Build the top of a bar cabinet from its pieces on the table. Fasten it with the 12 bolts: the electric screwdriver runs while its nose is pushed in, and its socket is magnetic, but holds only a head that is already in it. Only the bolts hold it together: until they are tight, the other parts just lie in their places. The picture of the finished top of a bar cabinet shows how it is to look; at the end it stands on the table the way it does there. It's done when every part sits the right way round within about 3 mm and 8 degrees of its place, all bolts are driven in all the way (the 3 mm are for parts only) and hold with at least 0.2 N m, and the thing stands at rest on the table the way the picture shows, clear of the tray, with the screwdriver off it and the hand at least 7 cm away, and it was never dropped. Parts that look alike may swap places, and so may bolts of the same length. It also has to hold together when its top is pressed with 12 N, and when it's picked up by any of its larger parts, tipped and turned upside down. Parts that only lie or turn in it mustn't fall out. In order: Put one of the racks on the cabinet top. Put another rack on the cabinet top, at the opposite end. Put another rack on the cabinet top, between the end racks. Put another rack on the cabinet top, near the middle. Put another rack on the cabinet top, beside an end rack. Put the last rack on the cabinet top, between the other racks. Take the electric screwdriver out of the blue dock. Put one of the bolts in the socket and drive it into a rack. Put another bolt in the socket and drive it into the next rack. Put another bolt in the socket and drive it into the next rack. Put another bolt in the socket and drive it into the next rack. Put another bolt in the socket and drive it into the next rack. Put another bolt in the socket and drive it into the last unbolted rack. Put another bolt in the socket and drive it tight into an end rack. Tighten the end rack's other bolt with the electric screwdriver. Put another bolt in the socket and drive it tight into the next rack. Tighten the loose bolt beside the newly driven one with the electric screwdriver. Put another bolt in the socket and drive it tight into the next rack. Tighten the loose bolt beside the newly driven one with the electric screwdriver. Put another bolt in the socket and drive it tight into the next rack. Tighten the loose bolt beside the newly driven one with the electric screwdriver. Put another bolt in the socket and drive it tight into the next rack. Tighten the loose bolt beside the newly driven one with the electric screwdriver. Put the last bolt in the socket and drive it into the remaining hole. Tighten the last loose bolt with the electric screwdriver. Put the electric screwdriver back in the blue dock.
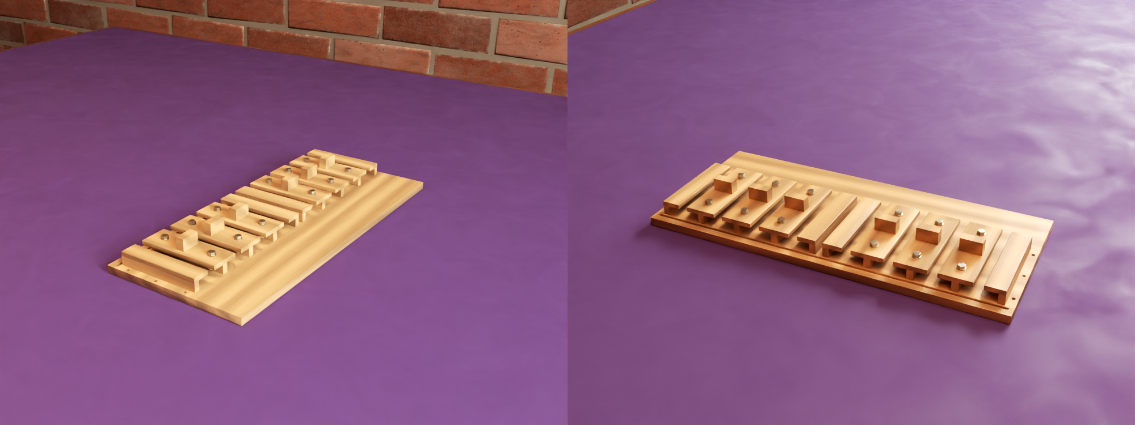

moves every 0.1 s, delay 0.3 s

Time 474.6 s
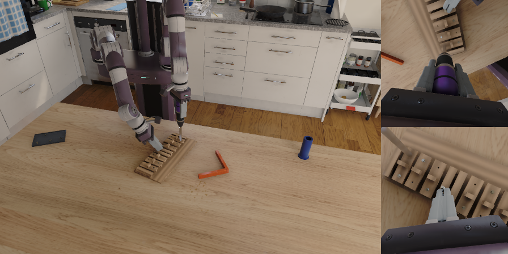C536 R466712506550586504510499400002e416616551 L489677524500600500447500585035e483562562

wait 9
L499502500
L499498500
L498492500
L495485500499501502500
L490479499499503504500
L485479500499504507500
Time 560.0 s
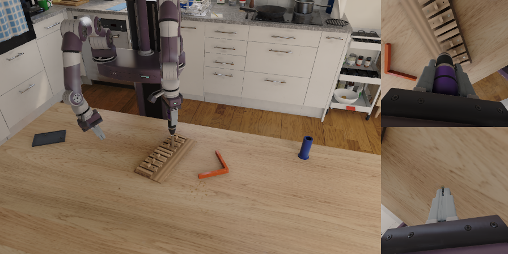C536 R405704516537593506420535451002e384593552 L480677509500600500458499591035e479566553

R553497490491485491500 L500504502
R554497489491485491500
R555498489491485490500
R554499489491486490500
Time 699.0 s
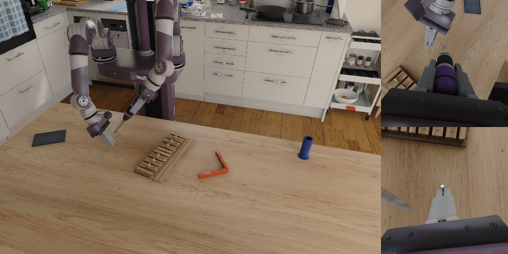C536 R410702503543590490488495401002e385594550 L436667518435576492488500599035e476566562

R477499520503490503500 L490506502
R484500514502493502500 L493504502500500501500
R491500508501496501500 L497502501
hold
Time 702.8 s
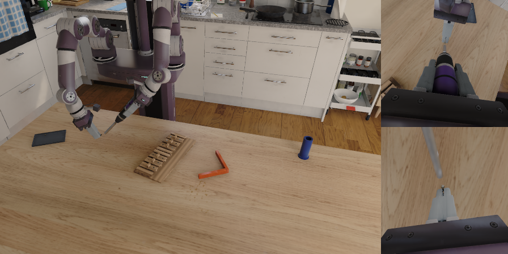C536 R394702516536593504511500401002e378591552 L429672519430571492489500599035e473571559

Le499494488
Re499498493 Le499496489
hold
Re499497494 Le499496491
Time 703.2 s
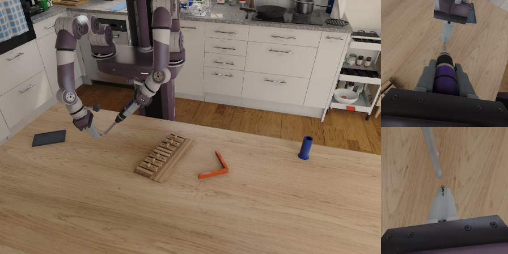C536 R394702515536593504511500401002e377589549 L429672519430571493489500599035e473569554

hold
R500497500 L500497501e499496492
hold
hold
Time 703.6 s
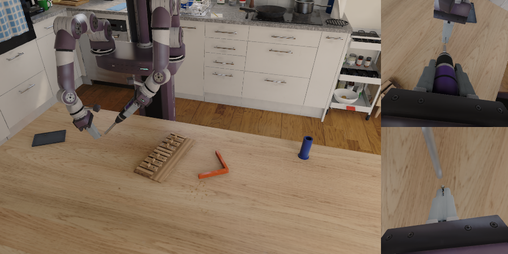C536 R394702516536593504511500401002e377588547 L429672519430571492489500599035e473567551

hold
hold
hold
hold
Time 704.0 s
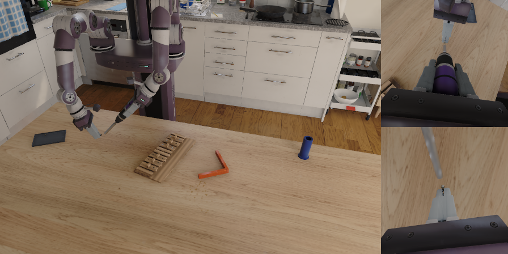C536 R395702515536593504511500401002e377587547 L429672519430571492489500599035e473566550

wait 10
R502499502
R508499503
R510498503
R508497502
R505495502
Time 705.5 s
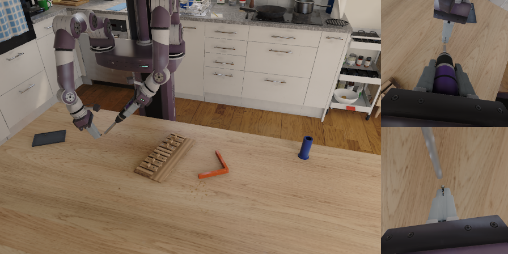C536 R395702516536593504511500401002e378587547 L429672519430571492489500599035e473566550

R503495501
R502497501
R502500501
R502500502
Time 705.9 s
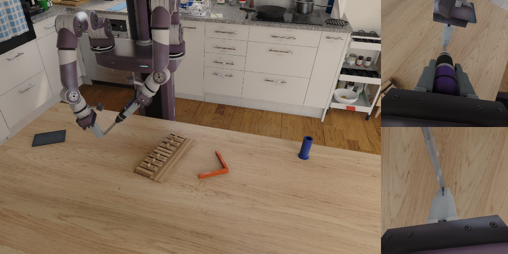C536 R398701516536593504511500401002e380586547 L429672519430571492489500599035e473566550

R500499503 L500498501
R498497503
R497497502
R498497500
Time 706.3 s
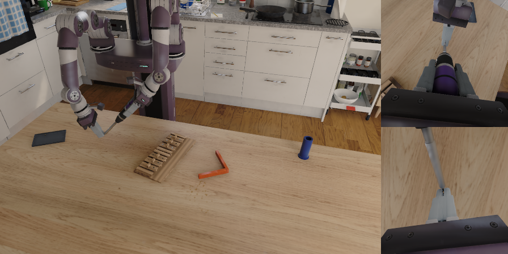C536 R399701516536593504511500401002e380586547 L429672519431572493489500599035e473566550

R500498498
R501500498
R502501500
R502500502
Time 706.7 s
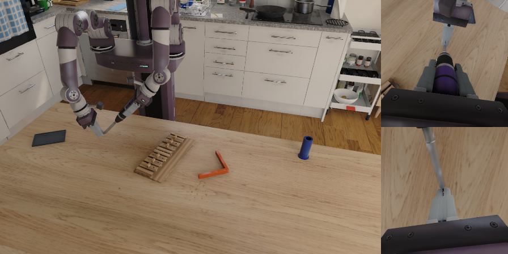C536 R398700516536593504511500401002e380585547 L429671519429570493490500599035e473567550

R501499503
R500498504
R498498503
R498498502
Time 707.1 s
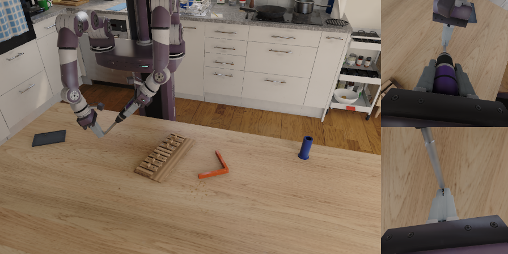C536 R399701516536593504511500401002e380586547 L429672519430571492489500599035e473566550

R498498500
L501498501497502500500
R501499500 L501498501491507499500
L501498501487512498500
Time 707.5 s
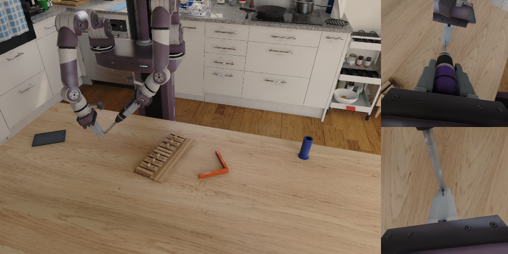C536 R399700517536593504511500401002e380585547 L429672520430571493490499599035e473567550

L500499501486514498500
L500499501486514499500
L500499501486513499500
R501499501 L500498501486513498500
